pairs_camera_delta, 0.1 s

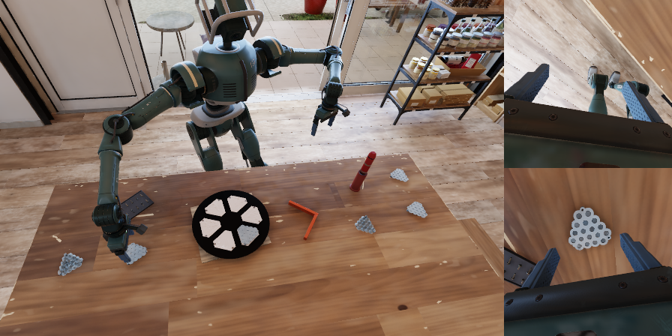R -437 275 952, -4 65 76, 17 75 -64, 92. L 336 -190 1289, -4 66 75, -78 45 -44, 110. Base. Camera 983, 4 -66 -75

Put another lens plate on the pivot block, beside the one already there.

R: position x=+0 y=+8 z=+10 rotation rx=+0.6 ry=-9.9 rz=-11.3 | L: position x=+0 y=+0 z=+0
